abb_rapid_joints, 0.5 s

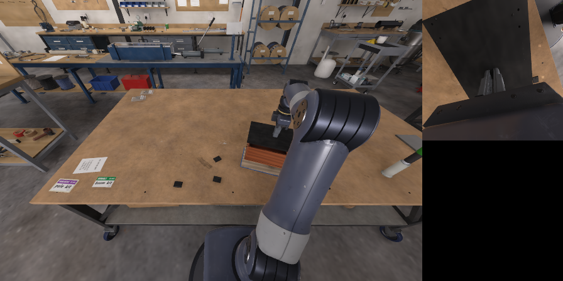R joints 19 33 68 0 80 -91, 529 -163 231, -1 1 -100, -95 31 2, 7. Torso joints 430. Base. Head 0 45. Camera 22 153 698, 70 0 -71, 0 -100 0
MoveAbsJ [19.2,33.1,67.6,-0.1,79.9,-91.2], vmax, fine, tool0;
g_MoveTo 7.4;
Set_torso [430.0];
Set_base [0.0,0.0,0.0];
Set_head [0.0,45.4];

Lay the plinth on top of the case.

MoveAbsJ [19.1,33.2,68.0,-0.1,79.5,-91.1], vmax, fine, tool0;
g_MoveTo 0.3;
Set_base [0.0,-0.2,0.0];
